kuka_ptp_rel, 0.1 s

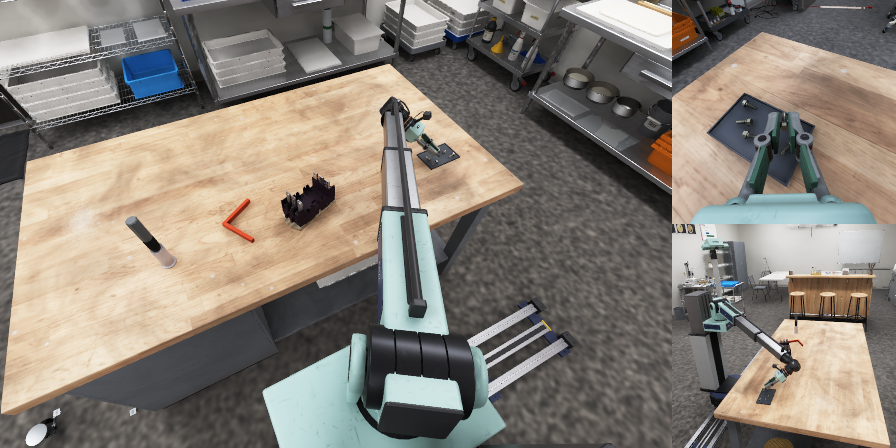R joints 32 76 269 270 -54 -104 -65, 702 -625 56, -73 -47 -49, -55 84 0, 10. Torso joints 680. Base. Camera 20 138 899, 52 -25 -82, -44 -90 0

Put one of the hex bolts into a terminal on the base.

PTP_REL {A1 -0.16, A2 0.98, A3 -4.1, A4 -4.1, A5 3.62, A6 -1.15, A7 1.84}
GRIP(0.0)
